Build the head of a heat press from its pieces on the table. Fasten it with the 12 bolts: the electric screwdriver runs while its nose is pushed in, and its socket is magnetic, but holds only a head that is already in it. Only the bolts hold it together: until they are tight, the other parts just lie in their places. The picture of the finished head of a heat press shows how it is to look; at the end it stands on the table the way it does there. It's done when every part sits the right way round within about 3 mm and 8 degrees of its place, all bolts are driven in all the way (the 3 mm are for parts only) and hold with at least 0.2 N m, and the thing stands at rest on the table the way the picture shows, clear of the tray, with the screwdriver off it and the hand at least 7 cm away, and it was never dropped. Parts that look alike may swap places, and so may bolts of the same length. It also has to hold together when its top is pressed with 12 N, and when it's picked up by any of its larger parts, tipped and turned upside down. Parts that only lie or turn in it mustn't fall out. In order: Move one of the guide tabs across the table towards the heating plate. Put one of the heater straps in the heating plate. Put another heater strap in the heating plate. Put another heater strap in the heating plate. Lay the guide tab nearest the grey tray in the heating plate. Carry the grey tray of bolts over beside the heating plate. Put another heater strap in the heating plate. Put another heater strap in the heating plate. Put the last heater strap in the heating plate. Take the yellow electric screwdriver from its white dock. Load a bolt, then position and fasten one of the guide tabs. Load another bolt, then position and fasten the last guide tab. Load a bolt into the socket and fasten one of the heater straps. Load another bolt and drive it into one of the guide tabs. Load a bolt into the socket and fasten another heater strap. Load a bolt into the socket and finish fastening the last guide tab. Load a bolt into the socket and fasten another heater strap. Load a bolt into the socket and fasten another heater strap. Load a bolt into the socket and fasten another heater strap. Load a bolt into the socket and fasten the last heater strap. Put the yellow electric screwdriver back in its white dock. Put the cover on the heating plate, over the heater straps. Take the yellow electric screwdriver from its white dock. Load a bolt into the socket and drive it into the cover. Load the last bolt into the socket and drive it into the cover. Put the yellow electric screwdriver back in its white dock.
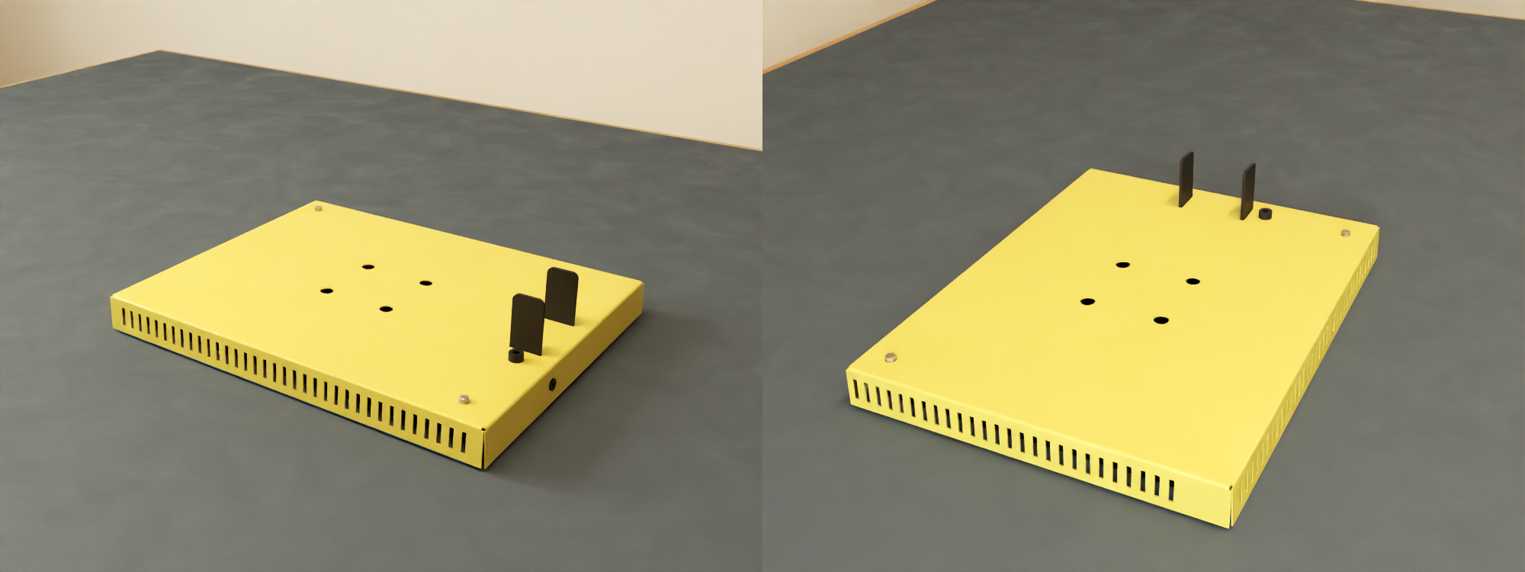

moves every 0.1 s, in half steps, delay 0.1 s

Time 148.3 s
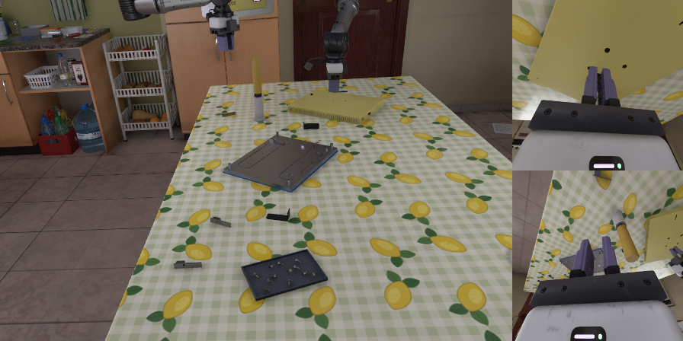C527 R472572631501600500569499572017e392530646 L571619645500600499507501600007e592539717

B514492480
B525486465
B536482451
B546479439
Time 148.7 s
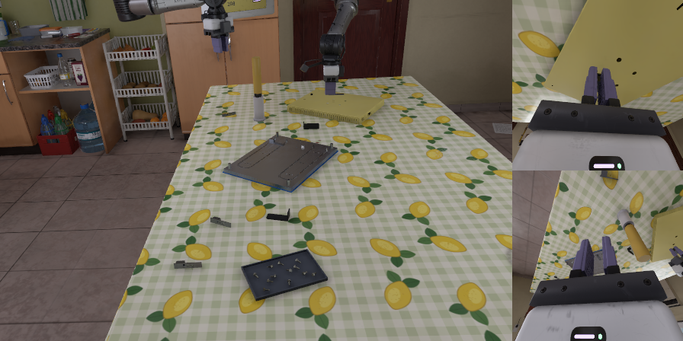C527 R465572627501600501573499569017e386530645 L565620635500600500513500599007e589539705

B553477431
B558478426
B560481425
L502500501 B559485426
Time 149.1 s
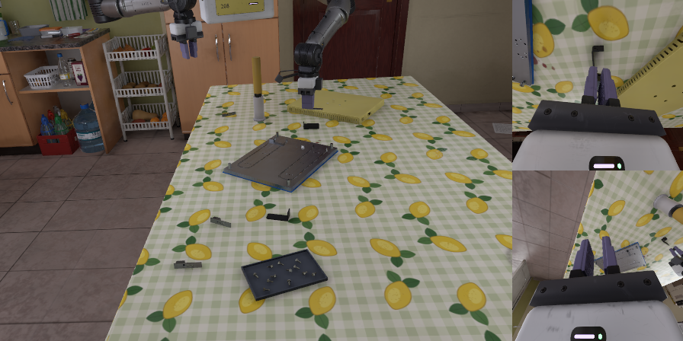C527 R442572610501600500583499556017e365530642 L542619601500600499529500596007e576539661

B556489431
B550493439
B541496450
B530499462
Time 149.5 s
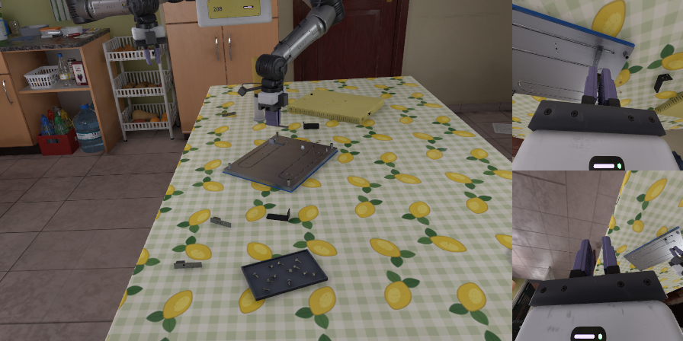C527 R412572593501600500594499535017e347530642 L508619562500600499550500587007e558539618

B518500477
hold
hold
hold
